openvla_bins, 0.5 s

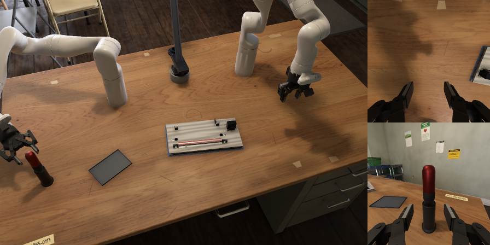R -586 121 1185, 74 57 -35, -67 58 -47, 60. L 438 -108 1300, 0 63 78, -95 25 -20, 60. Camera 1109, 0 -63 -77

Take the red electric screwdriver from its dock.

121 122 132 128 128 128 179 128 128 128 128 128 128 180
